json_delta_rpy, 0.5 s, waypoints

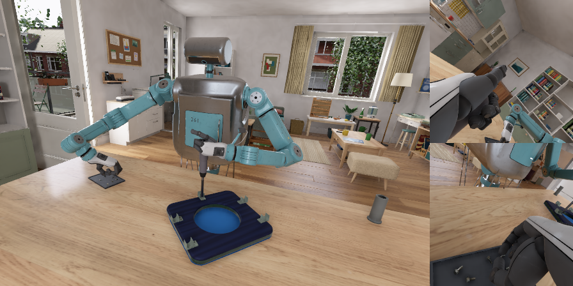R 399 -346 20, -25 -7 -97, -41 91 4, 0, tips 18 36 106, 19 58 108, 6 43 74. L 398 53 259, -35 -93 9, -94 34 -4, 0, tips 65 -95 79, 22 -33 66, 5 -29 62. Base. Camera 1108 356 497, -91 -27 -30, -31 95 7

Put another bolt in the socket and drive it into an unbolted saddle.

{"right": {"position": {"x": -0.1, "y": -0.1, "z": 0.1}, "thumb": {"thumb_x": 0.0, "thumb_y": -0.2, "thumb_z": 0.1}, "middle": {"middle_x": 0.0, "middle_y": 0.1, "middle_z": 0.2}}, "left": {"position": {"x": 0.3, "y": 0.3, "z": -5.2}, "rotation": {"roll": 0.3, "pitch": -0.2, "yaw": 0.0}, "thumb": {"thumb_x": -2.1, "thumb_y": -0.8, "thumb_z": 0.2}, "index": {"index_x": 0.0, "index_y": -2.8, "index_z": -4.6}, "middle": {"middle_x": 0.2, "middle_y": -4.9, "middle_z": -3.9}}, "base": {"forward": -0.1, "left": 0.2, "turn_left": 0.0}}
